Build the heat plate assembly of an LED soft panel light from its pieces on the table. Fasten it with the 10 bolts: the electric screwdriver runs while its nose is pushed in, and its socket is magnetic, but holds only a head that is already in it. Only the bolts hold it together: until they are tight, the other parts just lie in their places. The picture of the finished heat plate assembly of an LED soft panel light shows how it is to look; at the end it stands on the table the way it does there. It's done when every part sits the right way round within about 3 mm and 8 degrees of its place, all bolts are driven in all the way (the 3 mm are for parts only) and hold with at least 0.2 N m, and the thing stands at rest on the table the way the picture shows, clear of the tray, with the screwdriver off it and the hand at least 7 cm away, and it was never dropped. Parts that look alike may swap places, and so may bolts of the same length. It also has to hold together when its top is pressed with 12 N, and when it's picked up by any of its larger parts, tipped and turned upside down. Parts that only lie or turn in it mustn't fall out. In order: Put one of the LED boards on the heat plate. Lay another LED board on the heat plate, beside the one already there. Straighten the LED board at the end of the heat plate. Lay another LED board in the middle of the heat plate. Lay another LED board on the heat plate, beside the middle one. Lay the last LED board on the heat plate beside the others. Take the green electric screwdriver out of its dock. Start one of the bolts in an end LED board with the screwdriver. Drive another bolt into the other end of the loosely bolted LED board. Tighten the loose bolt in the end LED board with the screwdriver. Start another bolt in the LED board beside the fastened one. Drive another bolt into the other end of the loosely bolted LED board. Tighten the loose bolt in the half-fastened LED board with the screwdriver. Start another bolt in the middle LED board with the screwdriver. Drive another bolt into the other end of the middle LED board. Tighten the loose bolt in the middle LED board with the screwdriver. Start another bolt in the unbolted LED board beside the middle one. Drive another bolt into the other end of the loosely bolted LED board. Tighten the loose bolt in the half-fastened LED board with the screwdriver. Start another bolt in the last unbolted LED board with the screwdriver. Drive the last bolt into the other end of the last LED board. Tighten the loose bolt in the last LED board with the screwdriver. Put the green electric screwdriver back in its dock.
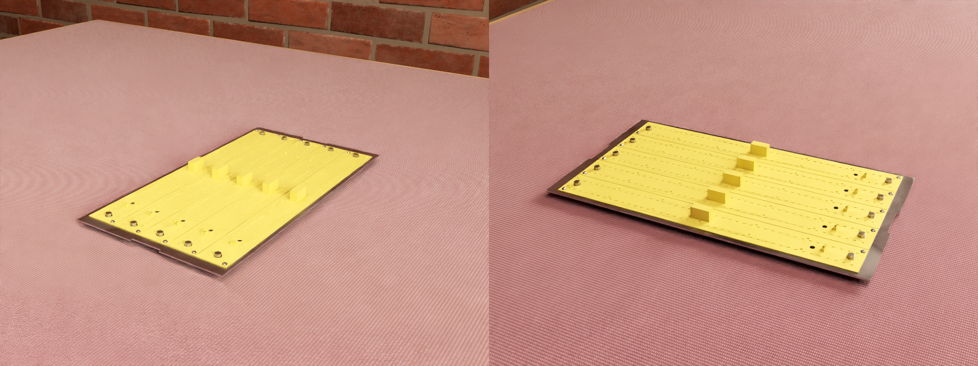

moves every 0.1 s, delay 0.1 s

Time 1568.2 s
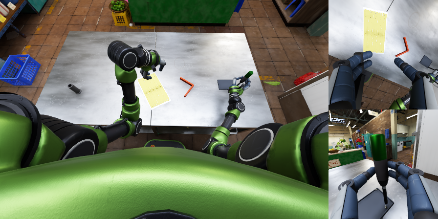C569 R640672369568495573574501432023t500476645i512516646m488516646e563655251 L487622344509595530588479543049t500534646i512468646m488467647e455649282

hold
hold
hold
hold
R499498499
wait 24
Ri500482493
hold
hold
hold
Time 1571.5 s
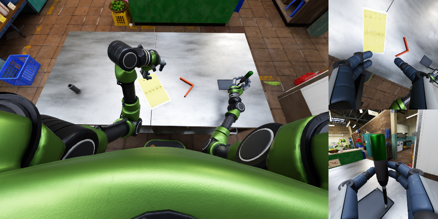C569 R640672369568495573574502432023t500476645i512516646m488516646e563655251 L487622345509595530588479543049t500534646i512468646m488467647e455649282

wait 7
R499499499
R499501499500500501500
R499504499499500501500
R499505499499500501500
R499505499
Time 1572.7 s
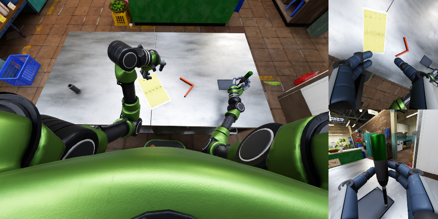C569 R640673369568496574574502432023t500476645i512516646m488516646e563655251 L487622345509595530588479543049t500534646i512468646m488467647e455649282

R499503499
R499502499
R499501499
R499501499
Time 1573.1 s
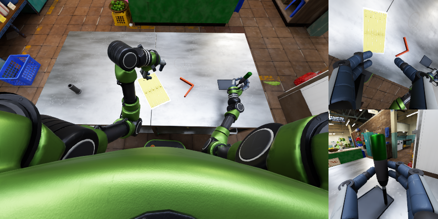C569 R640675369568497574574502432023t500476645i512516646m488516646e563655251 L487622345509595530588479543049t500534646i512468646m488467647e455649282

hold
R499500500
hold
R499500499
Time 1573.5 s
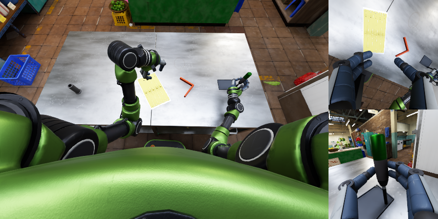C569 R640675370568497574574502432023t500476645i512516646m488517646e563655251 L487622345509595530588479543049t500534646i512468646m488467647e455649282

R499498499
hold
hold
hold
hold
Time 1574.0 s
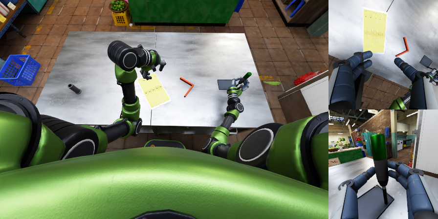C569 R640675370568497574574502432023t500476645i512516646m488517646e563655252 L487622345509595530588479543049t500534646i512468646m488467647e455649282

hold
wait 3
R496499499
R491499500
R486499500
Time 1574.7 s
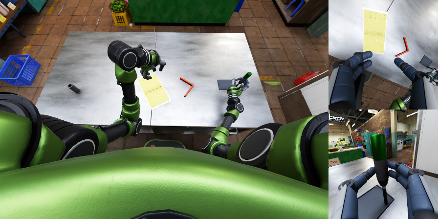C569 R640675370568497573574502432023t500476645i512516646m488516646e563655251 L487622345509595530588479543049t500534646i512468646m488467647e455649282

R484499501
R483499501
R483499501
R482499500
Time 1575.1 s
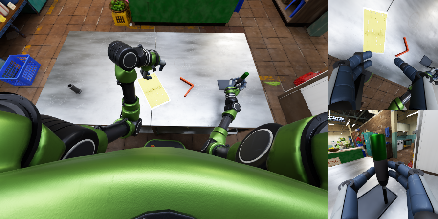C569 R635675370568497573574502432023t500476645i512516646m488517646e561655250 L487622345509595530588479543049t500534646i512468646m488467647e455649282

R482499500
R482500500500497500500
R483500500500492501500
R485500501500486501500
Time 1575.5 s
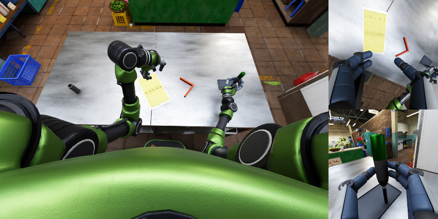C569 R630675371567497574574502433023t500476645i512516646m488517646e559655248 L487622345509595530588479543049t500534646i512468646m488467647e455649282

R488499501500482500500
R490499503500479500500
R493499503500477500500
R494499504500477500500
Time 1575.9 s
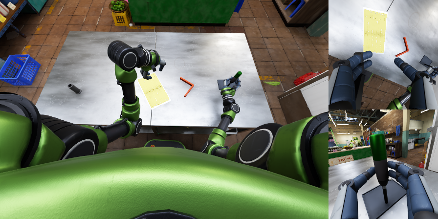C569 R625675372552497585585502448023t500476645i512516646m488517646e560655248 L488622345509595530588479543049t500534646i512468646m488467647e456649282

R496499504500477500500
R496499505500477500500i500483493
R497499506500477500500
R497500507500477500500
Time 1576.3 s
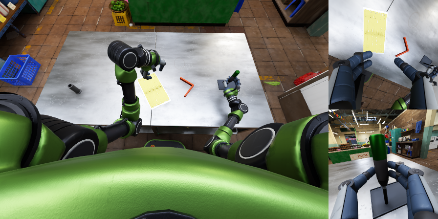C569 R622675373528497596596502473023t500476645i512516646m488517646e567654254 L487622345509595530588479543049t500534646i512468646m488467647e455649282

R498500507500477500500
R498500509500477500500
R497500510500477500500
R495500512500479500500
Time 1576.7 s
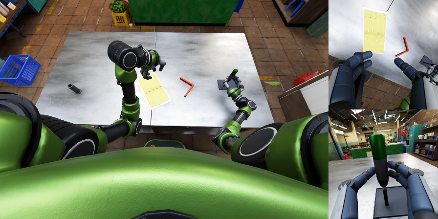C569 R621675376501496600600502499023t500476645i512516646m488517646e579650264 L487622345509595530588479543049t500534646i512468646m488467647e455649282

R493499513500483500500
R491499513499489500500
R489498513
R488498512m500484494
